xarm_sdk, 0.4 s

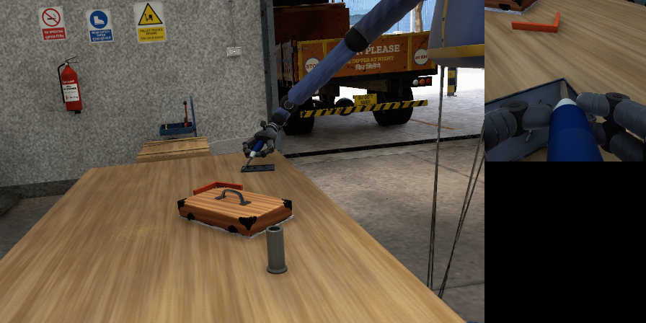R 805 -547 812, 41 77 -49, 89 -46 2, 20, tips 0 -22 157, 15 20 160, -15 21 160. Base. Camera 542 1303 1222, 16 -96 -23, -99 -15 -8
arm.set_servo_cartesian([804.9, -547.1, 812.4, 178.1, -60.7, 64.1])
arm.set_gripper_position(113)
arm.move_thumb(0.0, -22.3, 157.4)
arm.move_index(15.2, 19.7, 159.6)
arm.move_middle(-15.2, 21.1, 159.9)
base.move(0.0, 0.0, 0.0)

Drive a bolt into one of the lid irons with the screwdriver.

arm.set_servo_cartesian([805.3, -546.9, 813.4, 176.4, -60.5, 65.9])
arm.set_gripper_position(30)
arm.move_thumb(0.0, -7.4, 150.0)
arm.move_index(15.2, 8.6, 155.2)
arm.move_middle(-15.2, 6.7, 152.5)
